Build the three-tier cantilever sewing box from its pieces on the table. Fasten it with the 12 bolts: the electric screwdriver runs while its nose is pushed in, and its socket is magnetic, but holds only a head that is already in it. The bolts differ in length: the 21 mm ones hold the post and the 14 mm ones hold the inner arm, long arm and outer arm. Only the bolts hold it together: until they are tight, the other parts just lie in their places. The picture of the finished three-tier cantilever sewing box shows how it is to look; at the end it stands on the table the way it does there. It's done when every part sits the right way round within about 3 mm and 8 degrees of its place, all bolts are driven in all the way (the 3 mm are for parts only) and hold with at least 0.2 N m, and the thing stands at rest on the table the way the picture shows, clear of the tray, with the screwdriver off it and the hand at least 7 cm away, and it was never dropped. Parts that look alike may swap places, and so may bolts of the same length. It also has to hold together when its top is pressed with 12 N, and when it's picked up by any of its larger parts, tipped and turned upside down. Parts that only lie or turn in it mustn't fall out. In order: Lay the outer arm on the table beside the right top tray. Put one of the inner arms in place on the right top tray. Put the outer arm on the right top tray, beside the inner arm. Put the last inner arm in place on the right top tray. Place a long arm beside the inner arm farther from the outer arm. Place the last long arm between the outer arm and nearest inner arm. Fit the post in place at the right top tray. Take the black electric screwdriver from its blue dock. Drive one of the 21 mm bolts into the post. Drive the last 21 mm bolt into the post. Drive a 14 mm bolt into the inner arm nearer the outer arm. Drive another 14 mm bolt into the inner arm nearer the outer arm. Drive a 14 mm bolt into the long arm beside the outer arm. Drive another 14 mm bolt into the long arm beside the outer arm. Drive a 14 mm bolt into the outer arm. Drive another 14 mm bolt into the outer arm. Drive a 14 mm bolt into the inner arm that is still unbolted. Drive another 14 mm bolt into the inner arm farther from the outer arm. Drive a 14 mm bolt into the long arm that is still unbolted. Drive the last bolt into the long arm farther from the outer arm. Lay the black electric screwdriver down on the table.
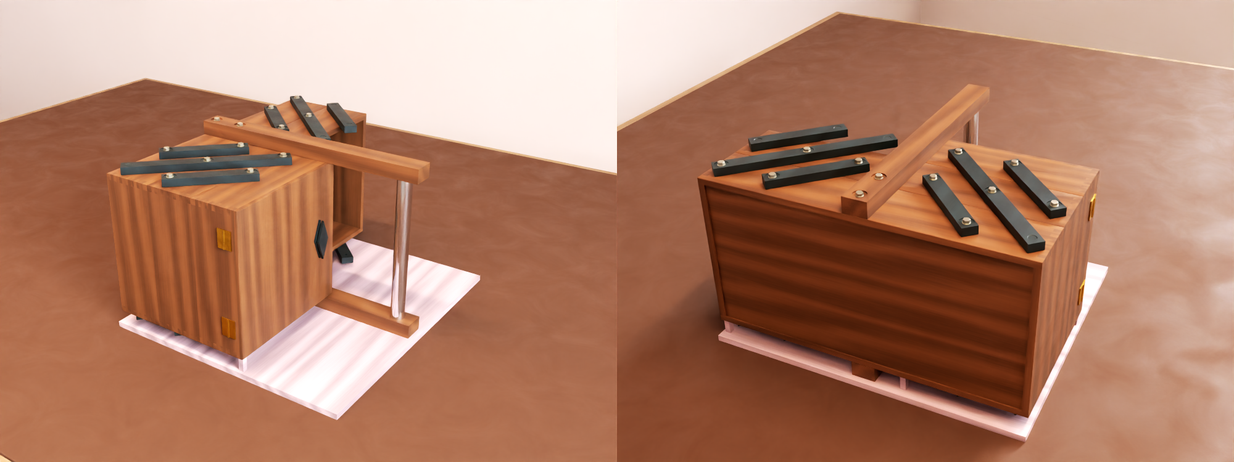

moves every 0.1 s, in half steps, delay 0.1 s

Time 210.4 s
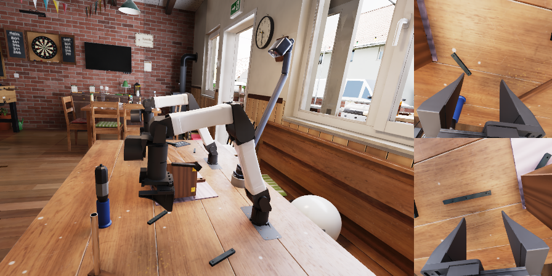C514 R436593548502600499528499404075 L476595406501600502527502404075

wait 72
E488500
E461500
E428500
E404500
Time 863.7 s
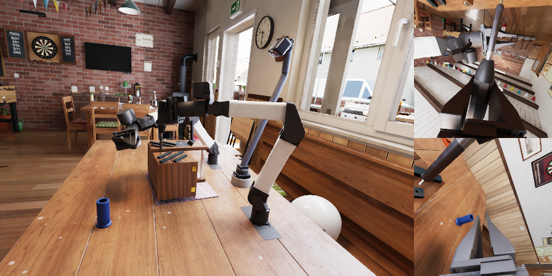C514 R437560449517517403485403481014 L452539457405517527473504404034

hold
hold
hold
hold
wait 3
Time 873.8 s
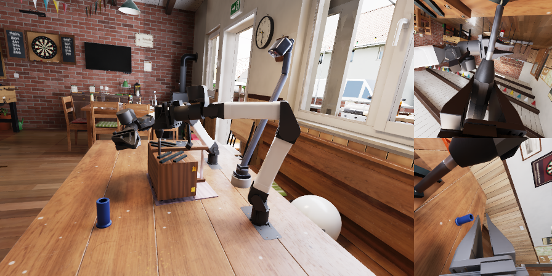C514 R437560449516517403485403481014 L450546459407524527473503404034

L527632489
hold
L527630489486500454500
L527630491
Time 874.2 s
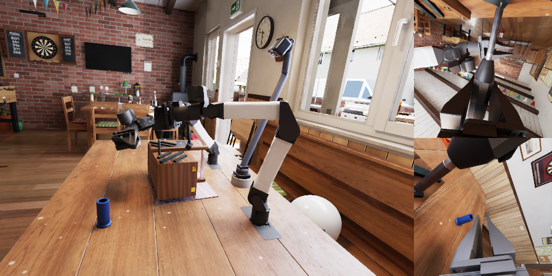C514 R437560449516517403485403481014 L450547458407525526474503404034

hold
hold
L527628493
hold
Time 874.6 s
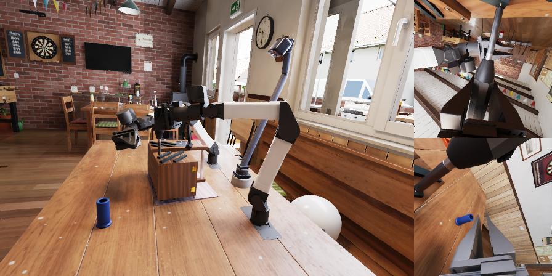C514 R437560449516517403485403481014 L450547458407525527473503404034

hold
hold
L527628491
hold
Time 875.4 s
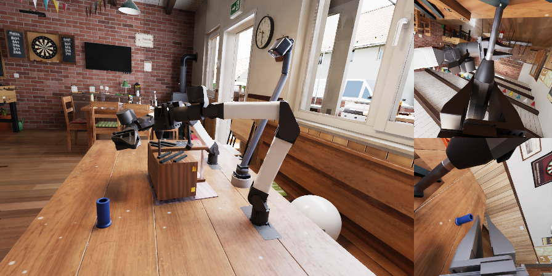C514 R437560449516517403485403481014 L450547458407525527473503404034

L521612492
hold
hold
hold
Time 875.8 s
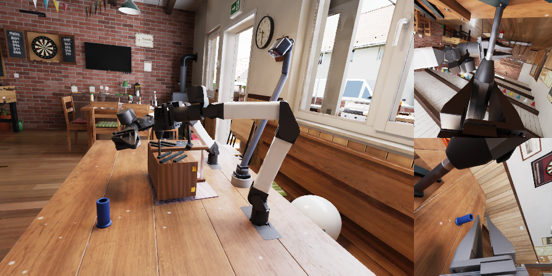C514 R437560449516517403485403481014 L450547458407525527473503404034

hold
hold
hold
hold
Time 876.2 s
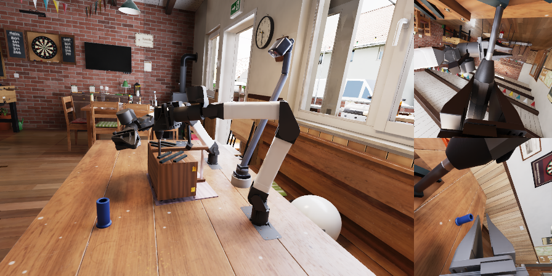C514 R437560449516517403485403481014 L450547458407525527473503404034

hold
hold
hold
hold
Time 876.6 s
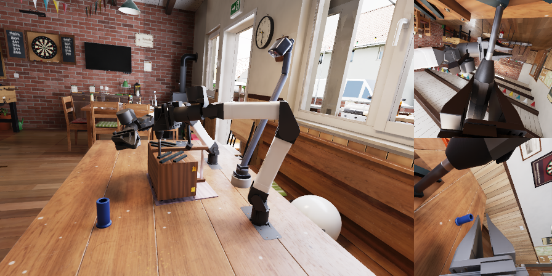C514 R437560449516517403485403481014 L450547458407525527473503404034

hold
hold
hold
R486510497500504498508
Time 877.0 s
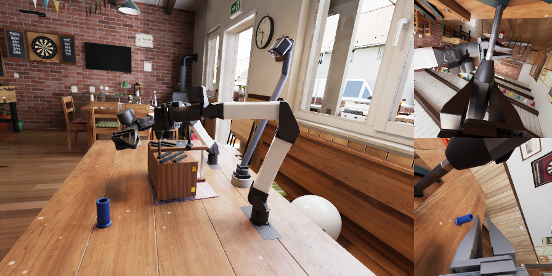C514 R437560449516517403485403481014 L450547458407525527473503404034

R482502514505510492500 L519616492
R476498536511516487500 L519622492490500459500
R457506564520524480500 L523630490488502457500
R440520593527532473500 L525636490488500455500
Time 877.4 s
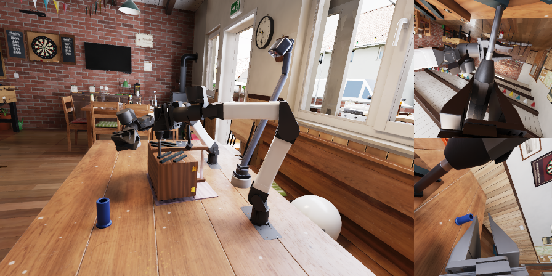C514 R436560449515517403483403480022 L450547458407525527473503404034

R428522617533538467500 L527636489
R425524631534542465500 L527638489488500455500
R432528636536544463500
R444534637536544459500
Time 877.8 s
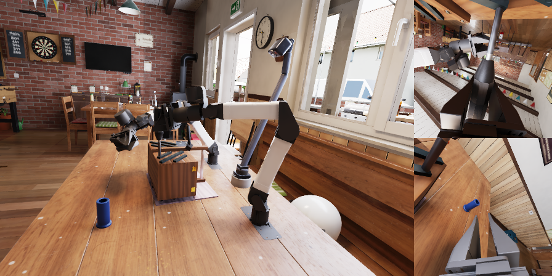C514 R424565464503528404466410472022 L449548458407526527473503404034

R452540638535544455500 L527634491486500454500
R458542639535544451500 L529634489
R461544645533546451500 L529636491
R463542649531548453500 L529636491487500452500
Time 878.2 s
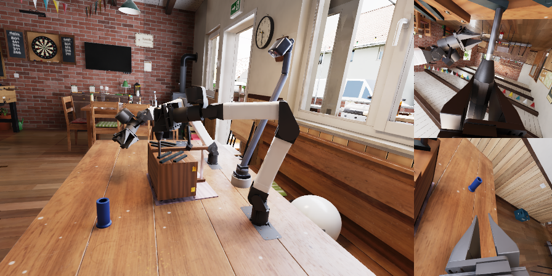C514 R415570482491542410445423470022 L449548458407526527473504404034

R471542652531548453500
R477538652529548455500 L527636491
R483534651528546459500
R491532650526546458500
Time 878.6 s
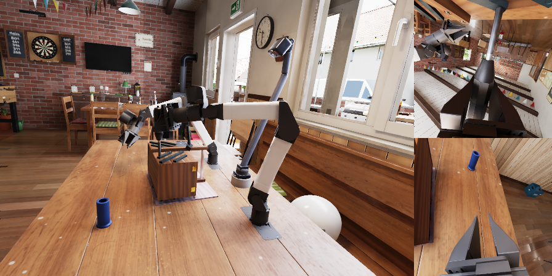C514 R408577503482555419425439475022 L449548458407526526474504404034

R495530654526546458500
R496530656524548460500 L529636491
R496522658524548462500
R494516656523548466500 L529638491
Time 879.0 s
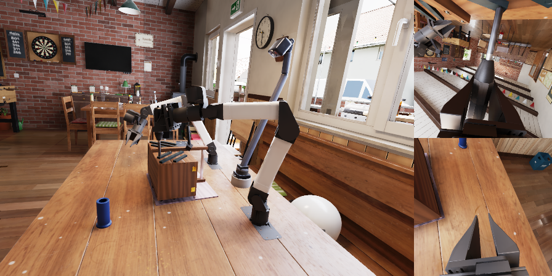C514 R404582524476566429412454487022 L449548458407526526474504404034

R501530655522548462500
R507546653522546458500
R513548652520546456500
R521546653520546458500
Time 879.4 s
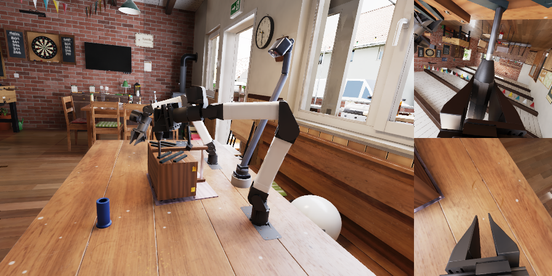C514 R403587546473576441405469503022 L449548458407526527474504404034

R525542653518546458500
R529538656518546460500 L527634491
R531536656516546459500 L519604494489502465500
R535536656516544461500 L506564497496502480500
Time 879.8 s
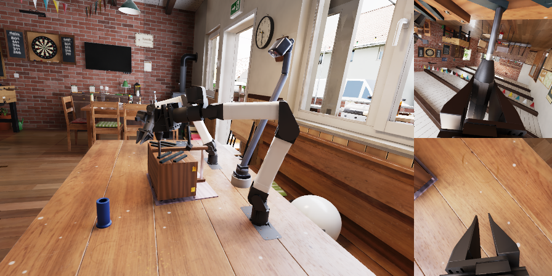C514 R406592567474584452404483521022 L449548458407526527474504404034

R543540655514544461500 L498524500501502494500
R551544652514544461500 L492486503503502508500
R557544652514544463500 L489478505505502511500
R561542653514544465500
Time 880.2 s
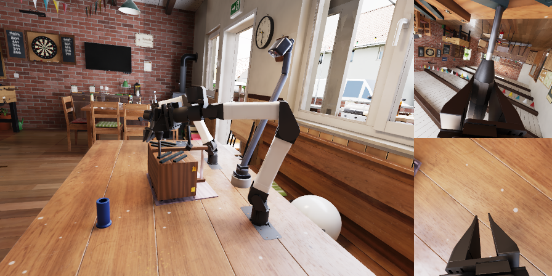C514 R411595589477590463409494540022 L450547458407524527474504404034

R561540653513544467500
R563538649513544469500 L487484505
R564536647513544471500
R568534647513544473500
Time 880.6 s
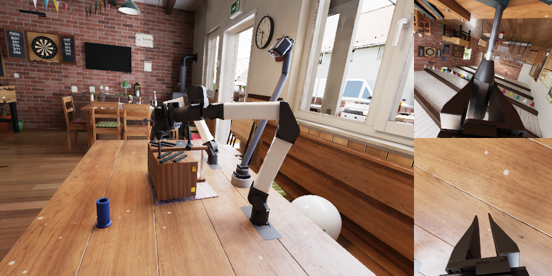C514 R419599610481594472418501558022 L450547458407524527474504404034

R569530650515544475500
R573528652515544475500
R577524650514544477500
R580522647514542477500
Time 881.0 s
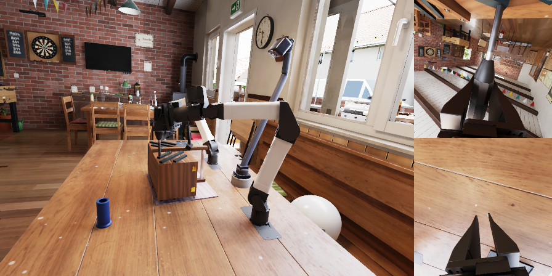C514 R428602630485597481432503573022 L450547458407524527474504404034

R582522649516542481500
R582524649520542484500
R586524649521542486500
R590524646521544486500
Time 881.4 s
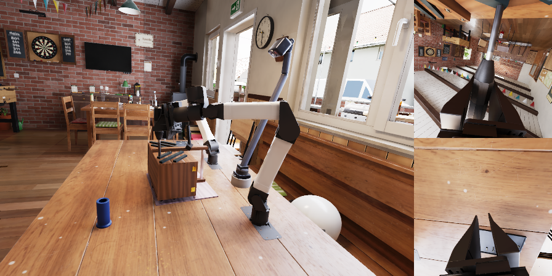C514 R438603651488599492447500585022 L450547458407524527473504404034

R592524646521542486500
R590526642521542488500
R584538621517536490500
R577552592513532489500
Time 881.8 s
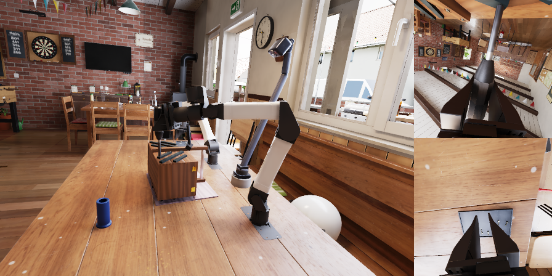C514 R451605669492600502464495593022 L450547458407524527473504404034

R556562560507522493500
R533566533
R517568514498508496500
R508562503
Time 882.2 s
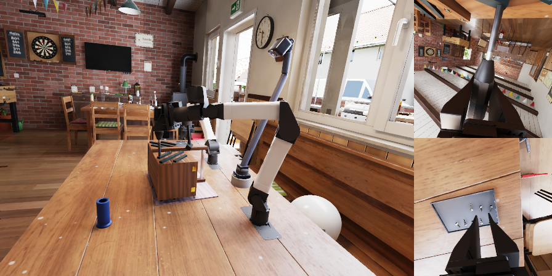C514 R460609678495600507473492596022 L450547458407524527473504404034

R504550502
hold
hold
hold
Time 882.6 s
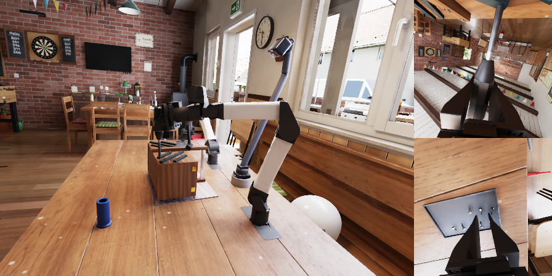C514 R460613677496600507473492596022 L450547458407524527473504404034

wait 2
L491446505506502521500
L500366502514500546500
L506308499518500562500
L508286499521500568500
